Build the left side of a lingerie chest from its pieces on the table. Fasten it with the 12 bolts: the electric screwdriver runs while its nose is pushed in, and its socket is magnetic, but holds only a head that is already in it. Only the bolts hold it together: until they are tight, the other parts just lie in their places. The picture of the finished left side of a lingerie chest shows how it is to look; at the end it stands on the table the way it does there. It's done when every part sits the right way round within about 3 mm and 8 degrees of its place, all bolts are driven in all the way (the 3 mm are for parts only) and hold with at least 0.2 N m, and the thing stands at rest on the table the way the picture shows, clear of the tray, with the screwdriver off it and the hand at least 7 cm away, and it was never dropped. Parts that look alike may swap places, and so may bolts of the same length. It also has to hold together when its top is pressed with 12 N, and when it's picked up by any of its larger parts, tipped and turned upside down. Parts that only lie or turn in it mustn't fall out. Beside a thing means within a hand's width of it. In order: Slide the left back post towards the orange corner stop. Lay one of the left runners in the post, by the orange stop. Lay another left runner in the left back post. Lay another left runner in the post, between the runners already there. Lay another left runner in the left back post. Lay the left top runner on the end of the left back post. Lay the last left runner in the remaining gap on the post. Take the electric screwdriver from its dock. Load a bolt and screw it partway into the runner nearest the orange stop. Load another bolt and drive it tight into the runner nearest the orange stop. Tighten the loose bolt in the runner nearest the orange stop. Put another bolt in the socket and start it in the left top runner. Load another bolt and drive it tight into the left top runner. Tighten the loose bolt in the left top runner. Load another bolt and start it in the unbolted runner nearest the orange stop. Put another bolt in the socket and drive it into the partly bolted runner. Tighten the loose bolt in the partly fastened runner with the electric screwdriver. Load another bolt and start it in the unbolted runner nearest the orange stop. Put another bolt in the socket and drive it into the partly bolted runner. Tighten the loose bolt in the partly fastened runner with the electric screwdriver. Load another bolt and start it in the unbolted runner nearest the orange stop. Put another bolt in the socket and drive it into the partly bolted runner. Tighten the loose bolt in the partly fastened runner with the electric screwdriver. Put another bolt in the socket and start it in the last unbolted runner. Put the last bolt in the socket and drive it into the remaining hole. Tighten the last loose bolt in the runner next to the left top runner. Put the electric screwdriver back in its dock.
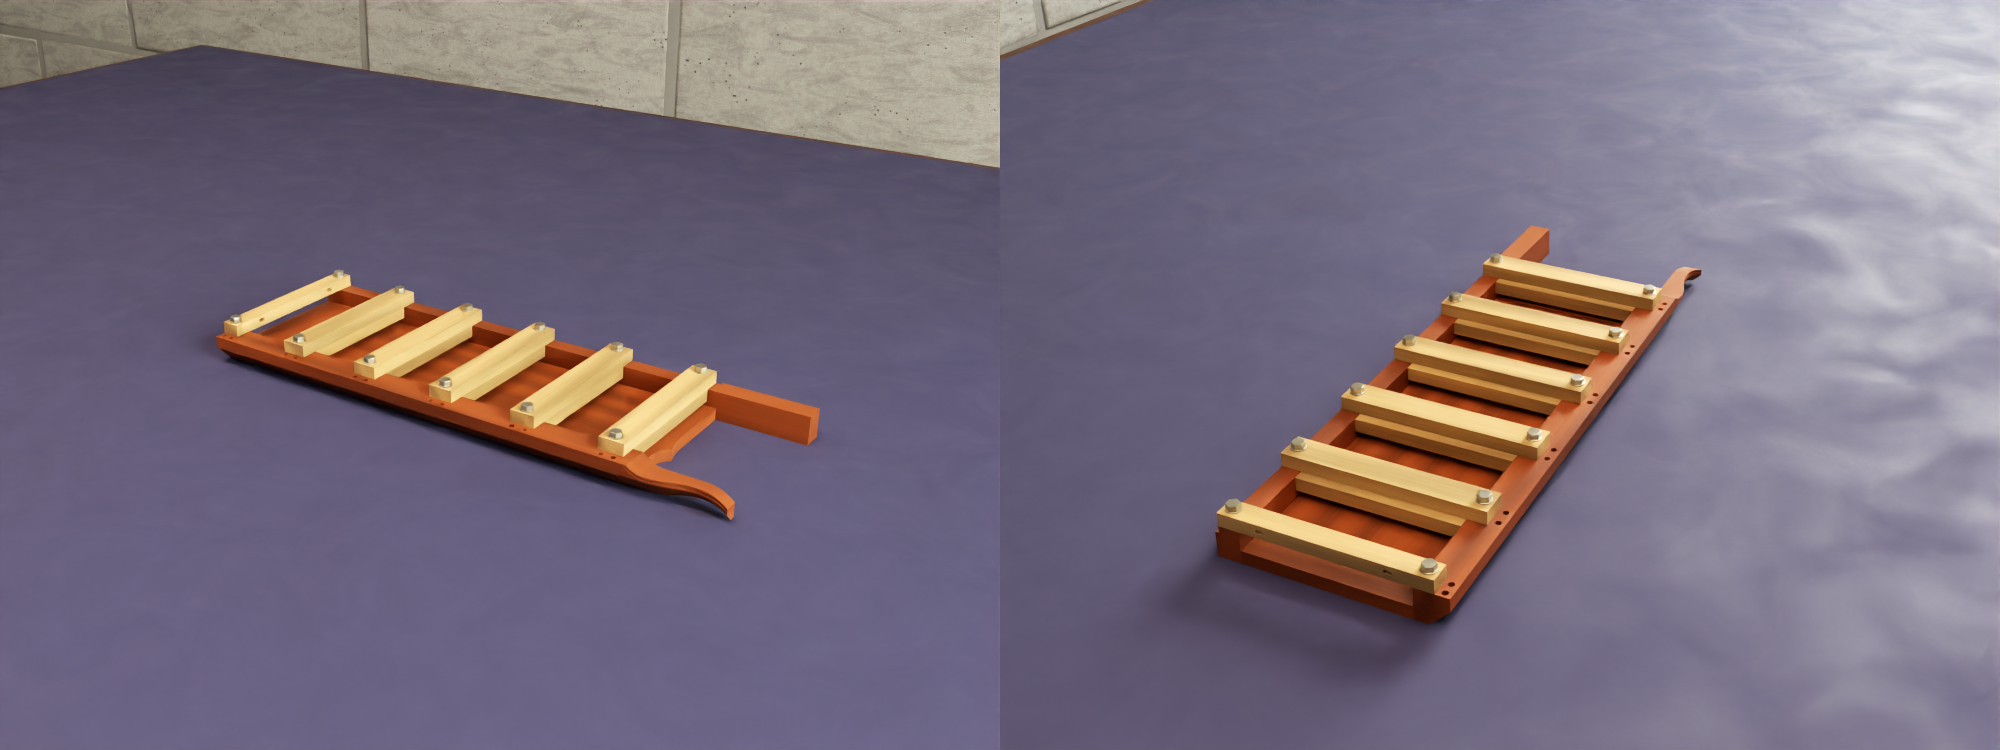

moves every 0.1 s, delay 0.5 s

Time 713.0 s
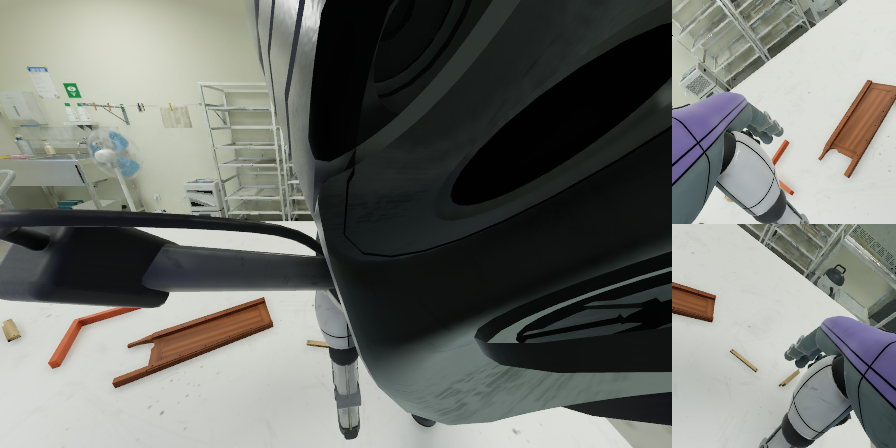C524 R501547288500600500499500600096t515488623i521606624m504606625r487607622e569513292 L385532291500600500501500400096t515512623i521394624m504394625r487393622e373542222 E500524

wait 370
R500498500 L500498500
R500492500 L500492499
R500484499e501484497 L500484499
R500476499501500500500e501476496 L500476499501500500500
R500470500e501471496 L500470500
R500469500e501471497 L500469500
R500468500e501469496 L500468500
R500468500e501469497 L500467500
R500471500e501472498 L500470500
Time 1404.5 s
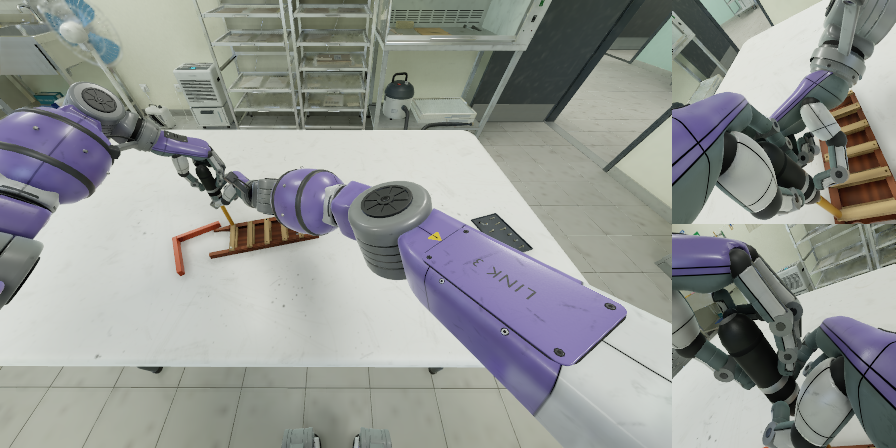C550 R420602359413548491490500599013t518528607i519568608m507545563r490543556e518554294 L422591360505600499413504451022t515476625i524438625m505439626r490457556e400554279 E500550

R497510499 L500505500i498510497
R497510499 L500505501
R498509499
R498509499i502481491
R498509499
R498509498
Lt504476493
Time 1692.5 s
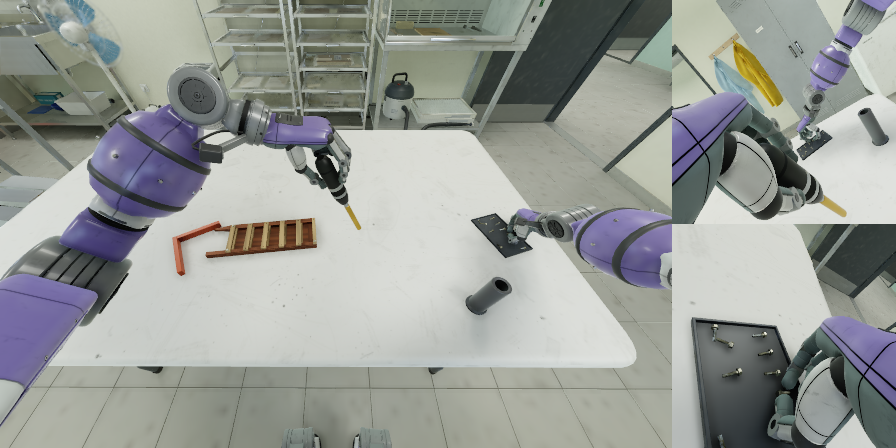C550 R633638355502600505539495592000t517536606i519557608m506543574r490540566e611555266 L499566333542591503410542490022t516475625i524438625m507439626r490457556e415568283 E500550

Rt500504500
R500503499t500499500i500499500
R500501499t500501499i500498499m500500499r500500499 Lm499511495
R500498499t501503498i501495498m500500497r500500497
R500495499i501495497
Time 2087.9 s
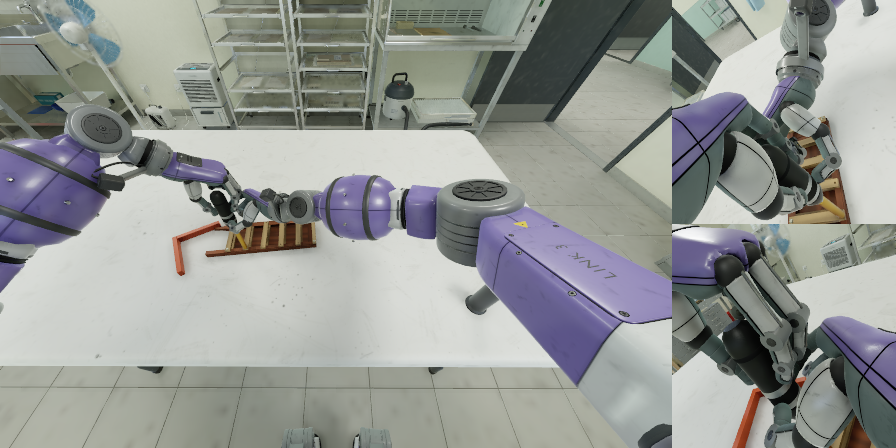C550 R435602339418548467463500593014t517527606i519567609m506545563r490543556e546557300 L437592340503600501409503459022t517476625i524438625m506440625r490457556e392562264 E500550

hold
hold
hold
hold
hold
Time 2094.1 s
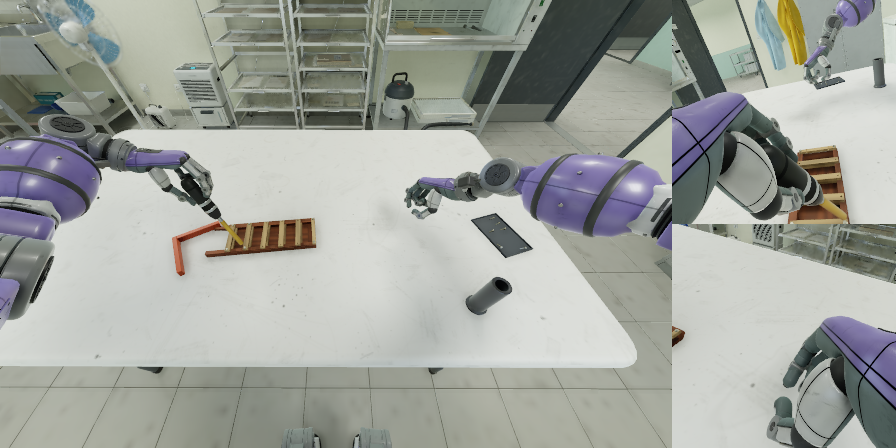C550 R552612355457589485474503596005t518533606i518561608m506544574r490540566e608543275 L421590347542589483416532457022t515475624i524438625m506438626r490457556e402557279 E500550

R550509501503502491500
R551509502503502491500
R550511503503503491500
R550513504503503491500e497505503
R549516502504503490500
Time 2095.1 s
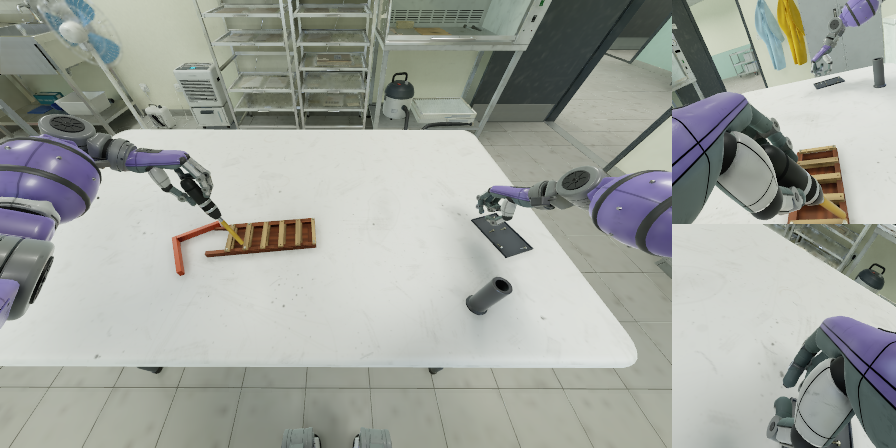C550 R607621358484599497482500598005t518533606i518561608m506544574r490540566e613546267 L421590347542589483416532457022t516475624i524438625m506439626r490457556e402557279 E500550

R501510500
hold
hold
hold
hold
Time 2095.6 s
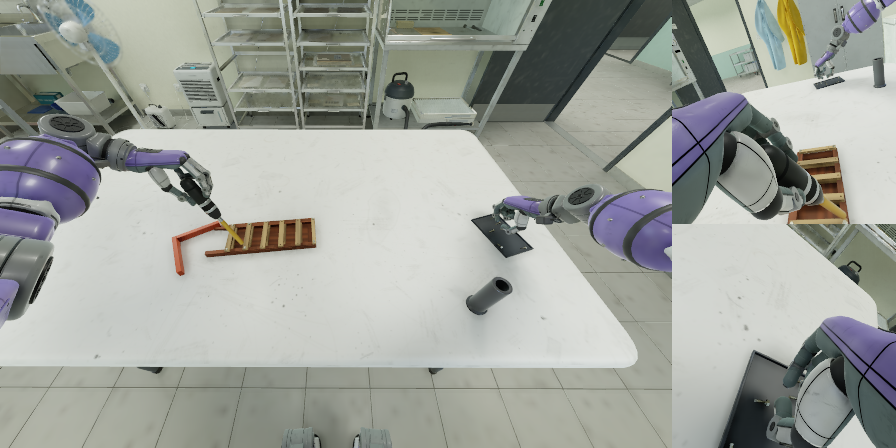C550 R623634356499600503486496599005t518533606i518561608m506544574r490540566e610555267 L421592347542589483415532457022t516475624i524438625m506439626r490457556e402559279 E500550

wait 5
Lt501477493
hold
Li498509497
hold
hold
hold
hold
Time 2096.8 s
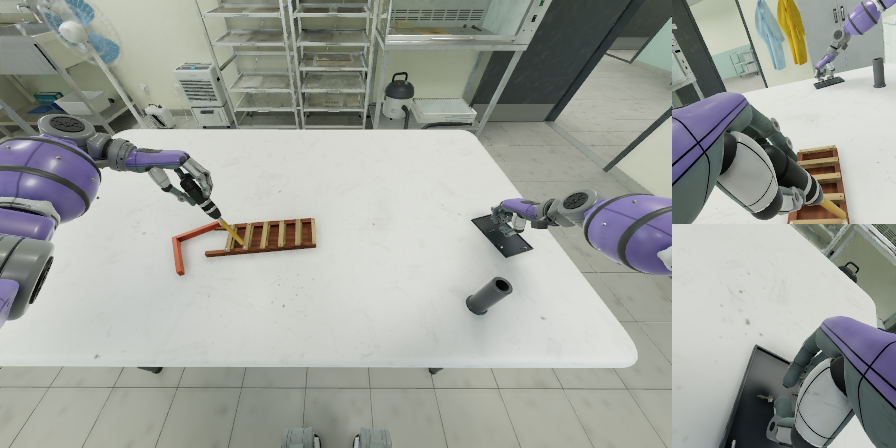C550 R623635356500600504486496599005t518533606i518561608m506544574r490540566e610555267 L421592347542589483415532457022t516475624i524438625m506439626r490457556e402559279 E500550

hold
Lt502478494
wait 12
Lm499512494
hold
hold
Lm500511495
hold
hold
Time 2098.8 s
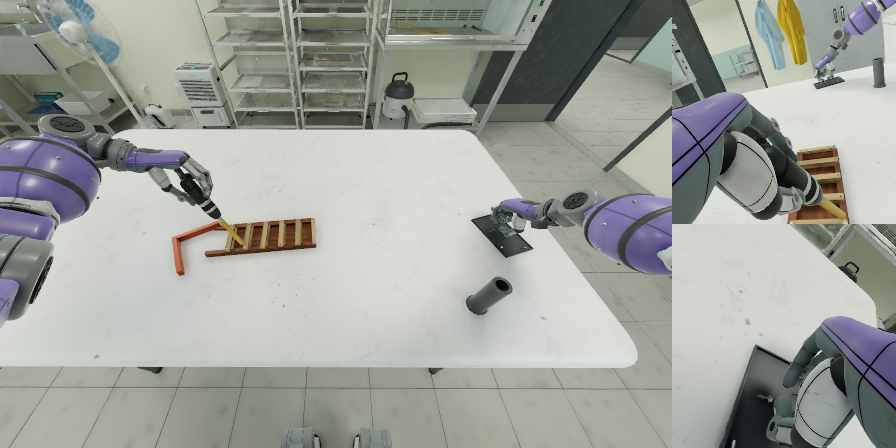C550 R623635356500600504486496599005t518533606i518561608m506544574r490540566e610555267 L421592347542589483415532457022t515475624i524438625m506439626r490457556e402559279 E500550

hold
hold
hold
hold
hold
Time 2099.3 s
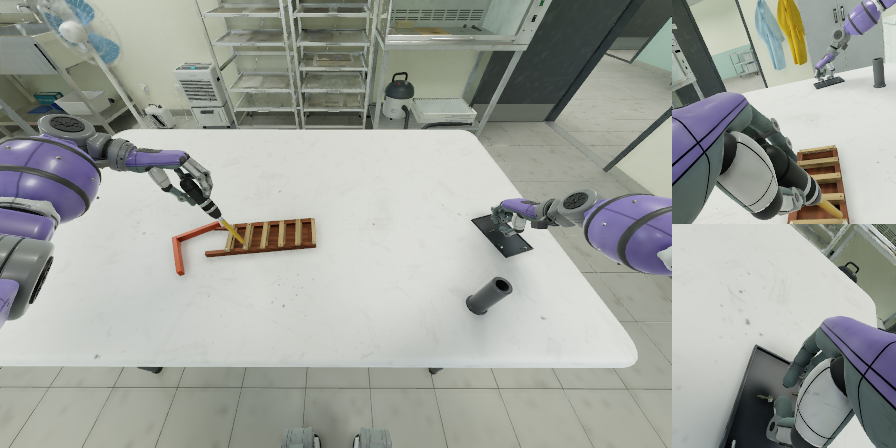C550 R623635356500600504486496599005t518533606i518561608m506544574r490540566e610555267 L421592347542589483415532457022t516476624i524438625m506439625r490457556e402559279 E500550

hold
hold
Lt501477493
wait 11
Lt500477493
hold
hold
hold
hold
hold
Lt502478493
hold
hold
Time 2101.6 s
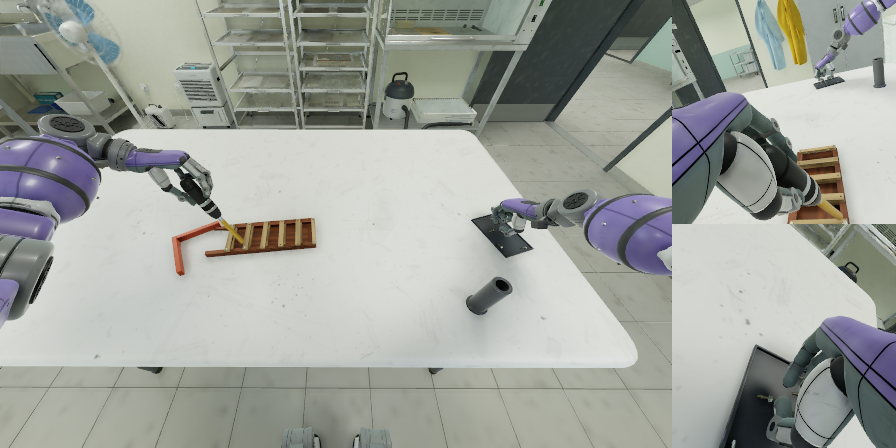C550 R623635356500600504486496599005t518533606i518561608m506544574r490540566e610555267 L421592347542589483415532457022t514475624i524438625m506439625r490457556e402559279 E500550

Lt502478494
hold
hold
hold
hold
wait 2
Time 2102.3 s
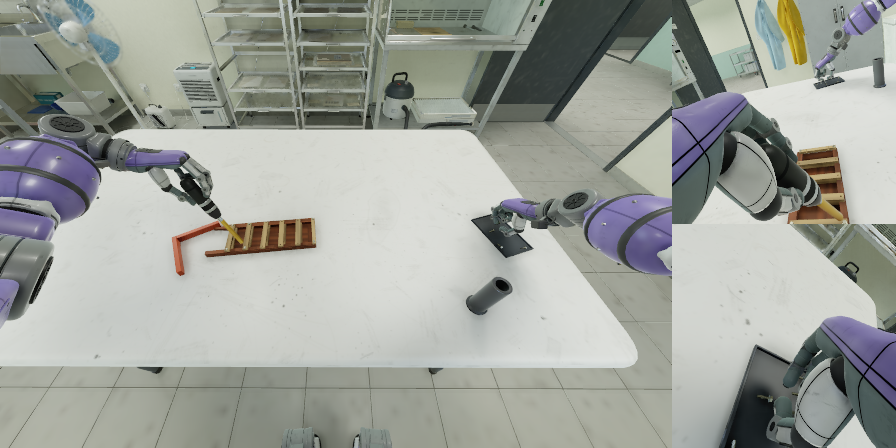C550 R623635356500600504486496599005t518533606i518561608m506544574r490540566e610555267 L421592347542589483415532457022t515475624i524438625m506439625r490457556e402559279 E500550

hold
Lt503477493
hold
hold
hold
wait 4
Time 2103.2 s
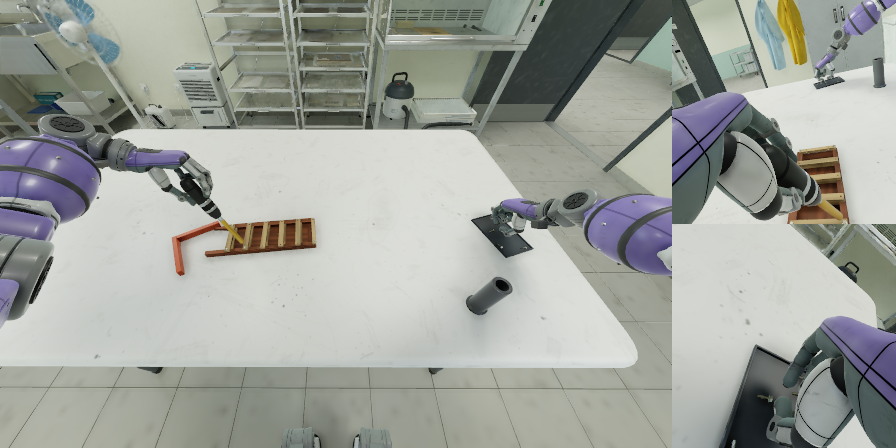C550 R623635356500600504486496599005t518533606i518561608m506544574r490540566e610555267 L421592347542589483415532457022t515475624i524438625m506439625r490457556e402559279 E500550

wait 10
Lt501478493
hold
Lt501478494
hold
hold
hold
hold
hold
hold
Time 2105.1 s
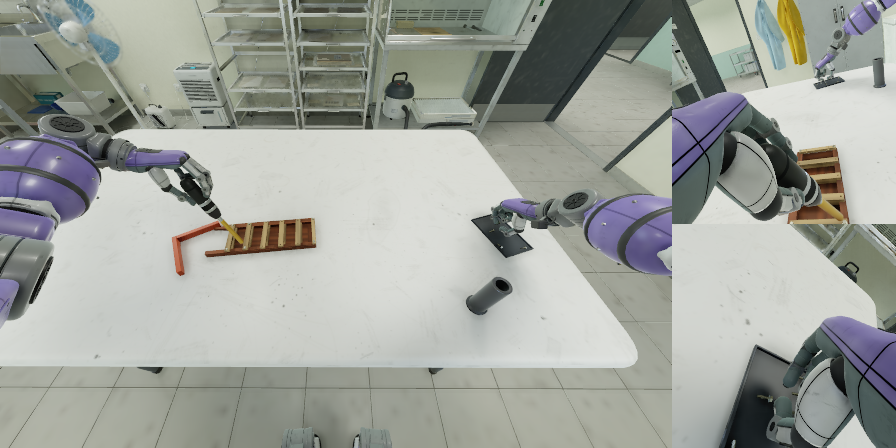C550 R623635356500600504486496599005t518533606i518561608m506544574r490540566e610555267 L421592347542589483415532457022t515475624i524438625m506439625r490457556e402559279 E500550

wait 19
Lt502477493
hold
hold
hold
hold
hold
hold
hold
hold
hold
hold
hold
hold
R500501499 L502498499
R498504499 L510492497
R496507498499500501500 L520486493501500500500
R494509497 L529480490503500500500
R494508497 L535477489504500500500e489509480
R496507499 L540474487504500500500
R499506500 L541473486505500499500
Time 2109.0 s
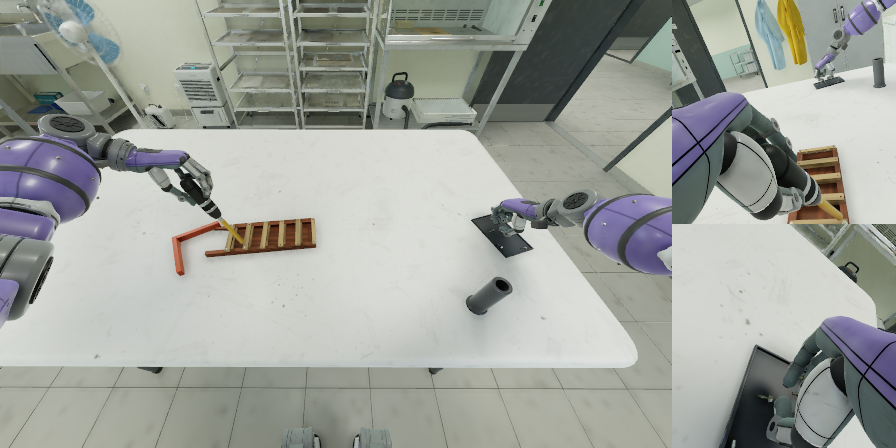C550 R623635356500600504486496599005t518533606i518561608m506544574r490540566e610555267 L422592346542589483415532457022t515475624i524438625m506439625r490457556e401560277 E500550

R500506500 L542471486506500499500
R500504500 L541470486506500500500
R500503500 L541472485506499500500
R500503500 L542474485506499499500
L541474486505500499500e501497504
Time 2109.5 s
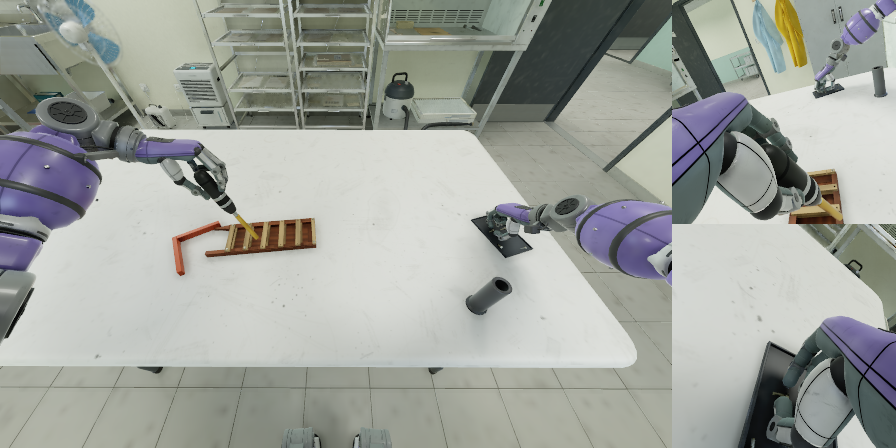C550 R620636357499600503486497599005t518533606i518561608m506544574r490540566e609555269 L436580343541590488415533458022t515475624i524438625m506439625r490457556e397562271 E500550

Rt500500501 L541473487505500500500
L541472488506500500500
Ri500501501 L540473488506500500500
L537475488505500500500
L534477489504500500500
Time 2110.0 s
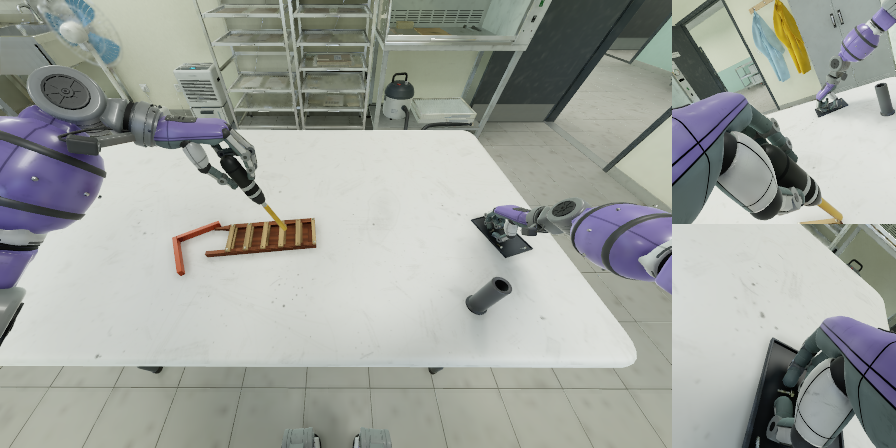C550 R620638357499600503486497599005t518533606i518561607m506544574r490540566e608556270 L458566336540591498415536461022t515475624i524438625m506439625r490457556e395564268 E500550

L531479491503500500500i498510497
L525482493502500500500
Rt499500502i499501501 L520484493502500499500
L513488495
hold
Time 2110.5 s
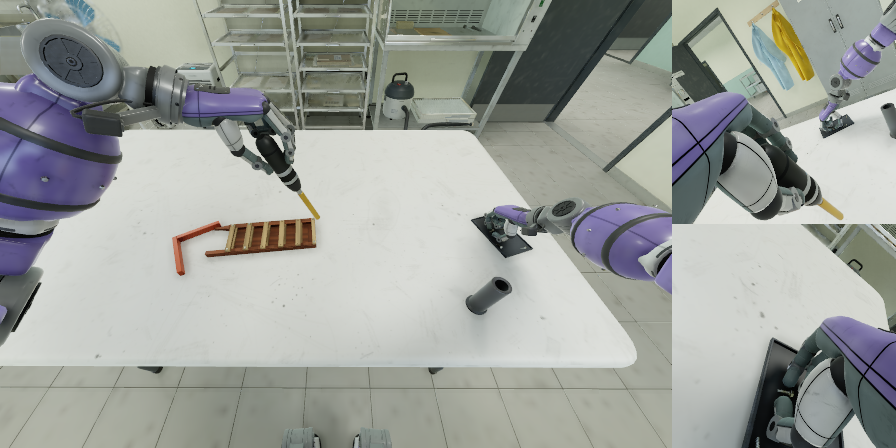C550 R620638357499600503486497599004t518533606i518561607m506544574r490540566e608556270 L478553329539592507415539465022t515475624i524438625m506439625r490457556e399561274 E500550

L502498500
Rt500499501
hold
hold
hold
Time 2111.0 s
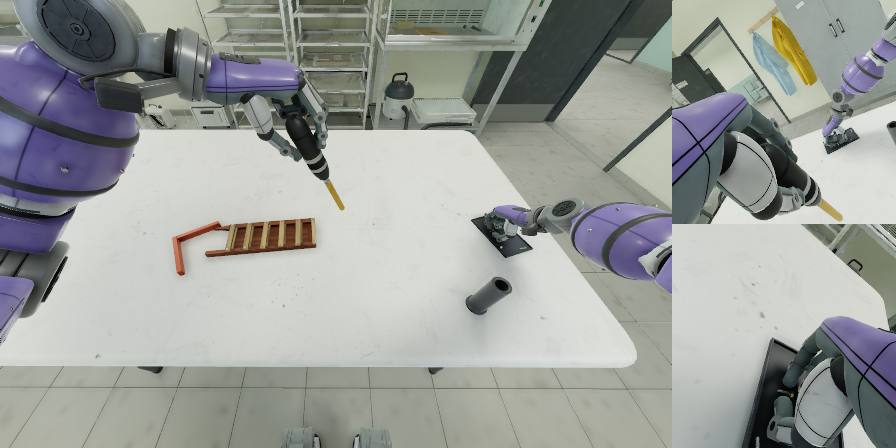C550 R620638357499600503486497599004t517533606i518561608m506544574r490540566e608556270 L490544325540591511415541466022t515475624i524438625m506439625r490457556e404558281 E500550

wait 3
Rt500498502
hold
hold
Rt500498501
Ri500502500
hold
hold
Ri499501501
Ri499500501
Rt500501500i500498500m500500499r500500499
Rt501505498i501495498m500500497r500500497
Rt500507497i501494497
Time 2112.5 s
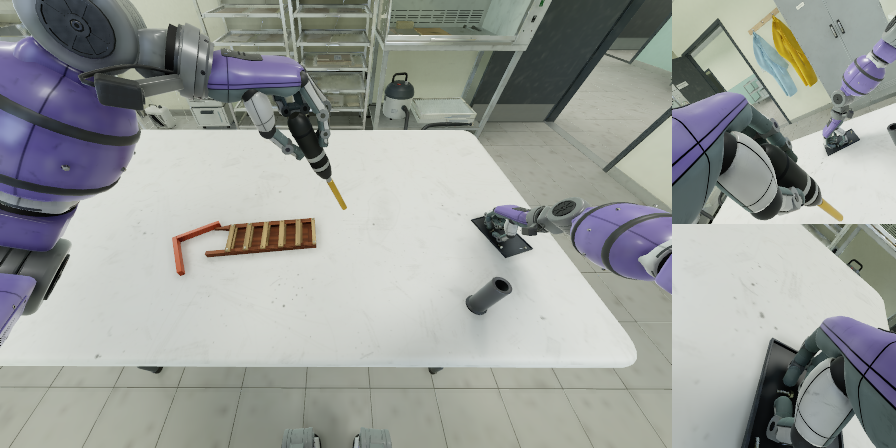C550 R620638358499600503486497599005t518533606i518562608m506544574r490540566e608556270 L491544325540591510415541466022t515475624i524438625m506439625r490457556e405558282 E500550

Rm500500497r500500497
Rt500501500i500499500m500500497r500500497
Rt500498501m500500497
Rt500494503i499506503m500500502r500500504
Ri499504504m500500505 Lt501478494
Rt500502502i500498502
Rt500503501i500497501
R500502499i501496501
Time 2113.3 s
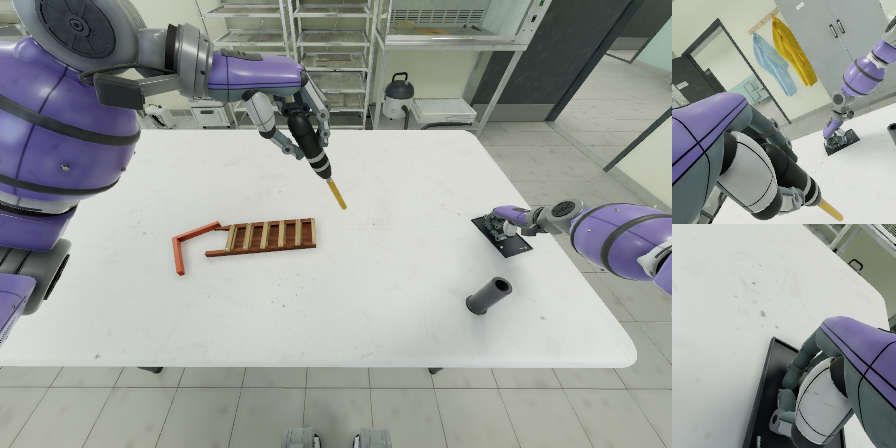C550 R620639357499600503486497599000t518539604i519557605m506544570r490540562e607556270 L491544325540591510415541466022t515475624i524438625m506439625r490457556e404557281 E500550

Rt500502501i501496501
hold
Rt500503500i500496500
Rt500503500
Rt500500499i500499500
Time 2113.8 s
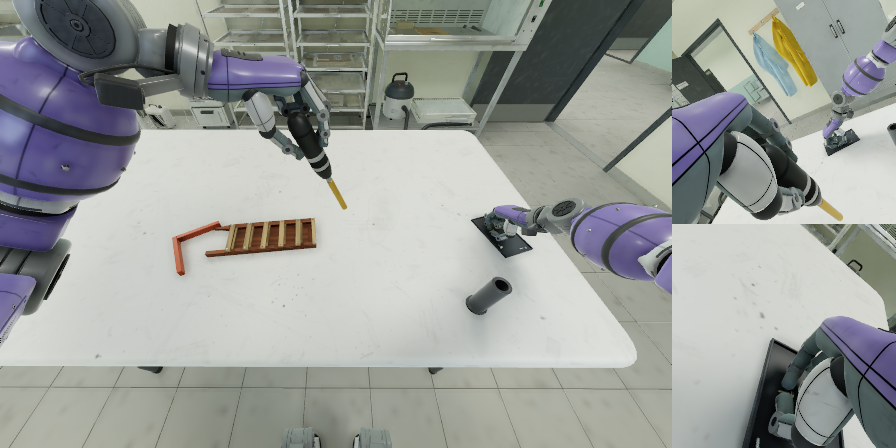C550 R620638358499600503486496599000t518538606i519557607m506544574r490540566e608556270 L491544325540591510415541466022t515475624i524438625m506439625r490457556e405558282 E500550

R501502499t500502498i500498498m500500499r500500498
R501500499i501497498m500500497r500500497
R501497499t500503498
R500493500m500500497r500500497
R500492499500505500500t501503499i500496499m500500497r500500497
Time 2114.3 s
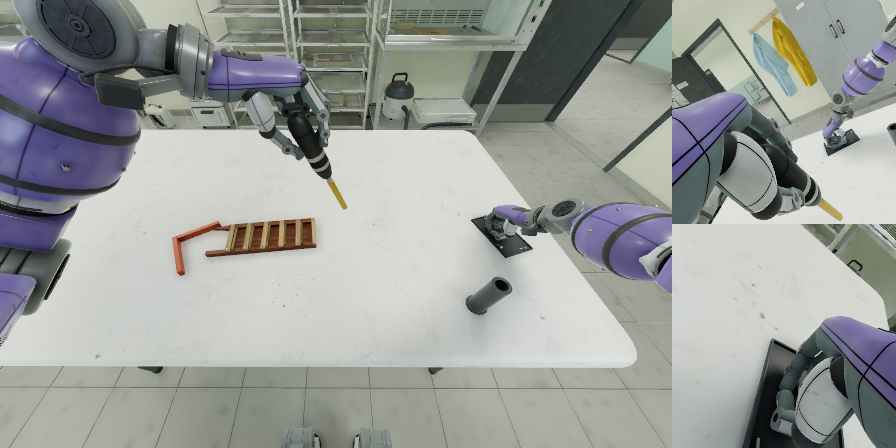C550 R620638357499600503486496599000t517540606i519553608m506544574r490540566e608556270 L491544325540591510415541466022t515475624i524438625m506439625r490457556e405558282 E500550

R501496498500512500500t501504498i500496498m500500497
R503499496500517500500i500495498m500500497r500500497e507478501
R502500496500518500500t501505497i501495497m500500497
R503499495500517500500m500500497r500501497
R501500494500516500500t501505498m500500497r500501497e501483505
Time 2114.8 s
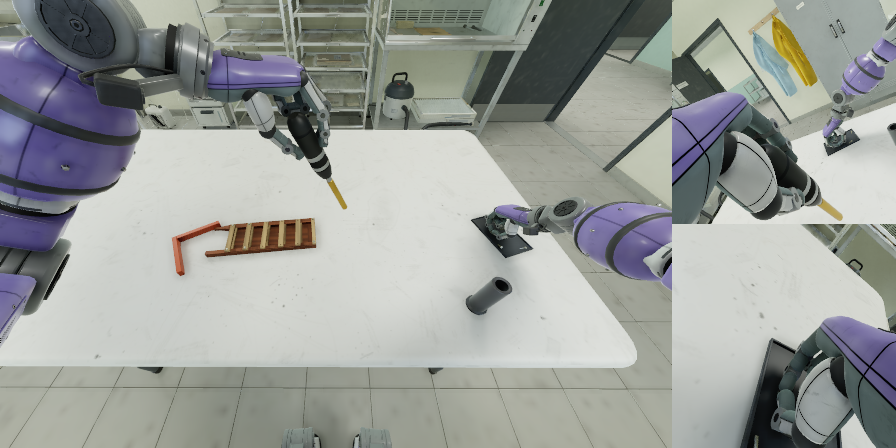C550 R620636357499600503486497599000t517540605i520553607m506544571r490541563e610554268 L491544325540591510415541466022t515475624i524438625m506439625r490457556e404557281 E500550

R501500495500515501500m500500497
R502500495499516501500m500501498r500501498
R502500496499518500500m500501498
R502499496500520499500r500501499
R502500496501520499500
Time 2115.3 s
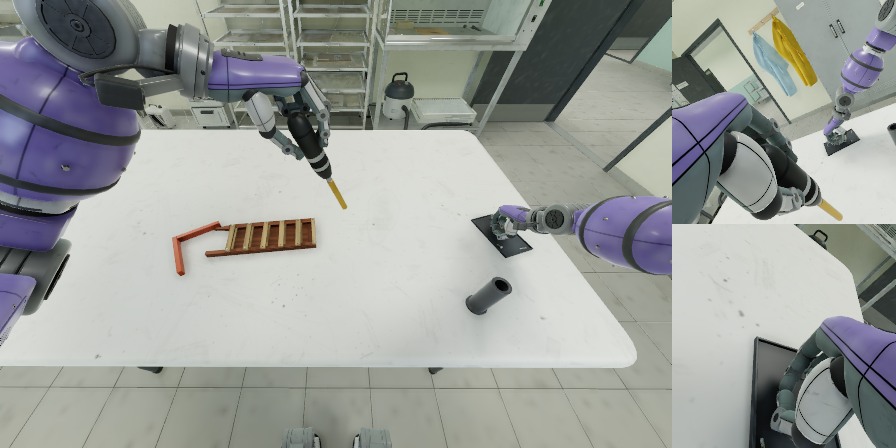C550 R621636355501600503514497599000t518540606i520552608m507544566r490541558e612543270 L491544325540591510415541466022t515475624i524438625m506439625r490457556e404558281 E500550

R503500495501520500500r500501500
R503501496500520500500
R502501496500519500500
R501501496500519500500e495500507
R502500495500519500500
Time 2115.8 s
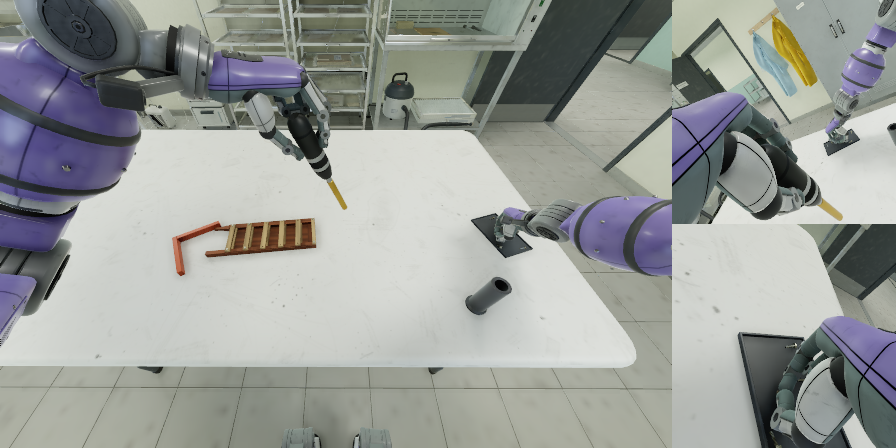C550 R622636353501600503544497590000t518540606i520552608m507545563r490543556e613545268 L491544325540591510415541466022t515475624i524438625m506439625r490457556e404558281 E500550

R502499495499519500500
R502500495499520500500
R502500496500519500500
R502501496500520500500
R503501495500520499500
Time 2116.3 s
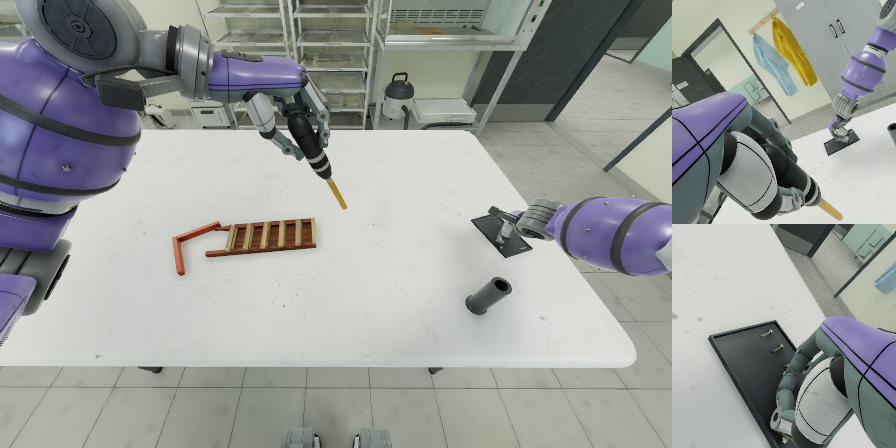C550 R623636351502600503572496570000t518540606i520552608m507545563r490543556e611546270 L491544325540591510415541466022t515475624i524438625m506439625r490457556e404558281 E500550

R501501495500519500500 Lm500511496
R502499495499519500500
R502499496499519500500
R502500496500519499500e489503512 Lm500511495
R502501495500519499500
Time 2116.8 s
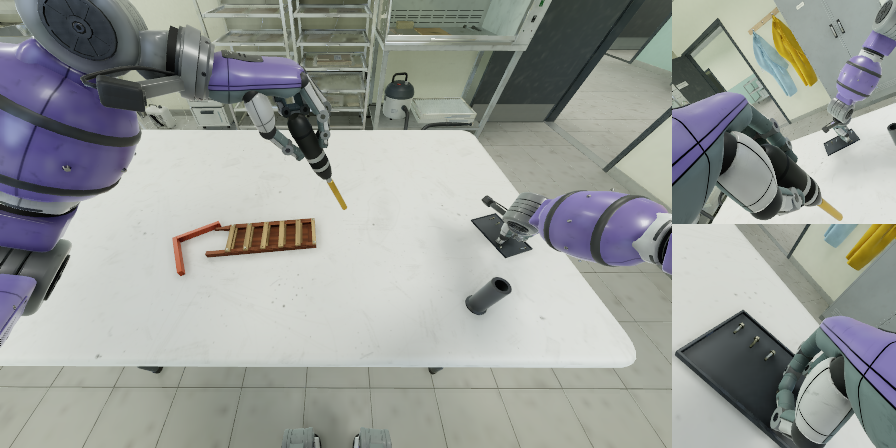C550 R625636348503600502591497540000t518540606i520552608m507545563r490543556e608548274 L491544325540591510415541466022t515475624i524438625m506439625r490457556e404558281 E500550

R502500495500520500500
R502499495500520500500
R501500495499520500500
R502500495499519500500
R502501495500519500500 Lt502477493
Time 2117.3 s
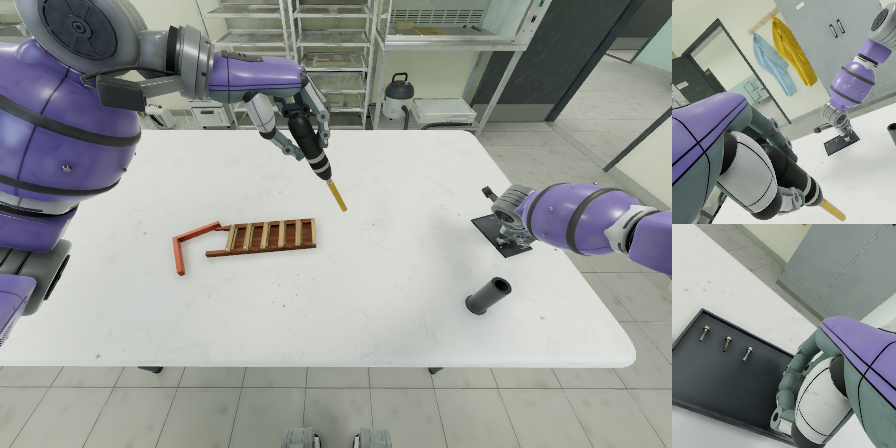C550 R626636345504600501600496507000t518540606i520552608m507545563r490543556e603550279 L491544325540591510415541466022t515475624i524438625m507439626r490457556e404558282 E500550

R502502496500514500500
R500504498500507500500
R500505500
R500505500
R500503500t500502499i500498499
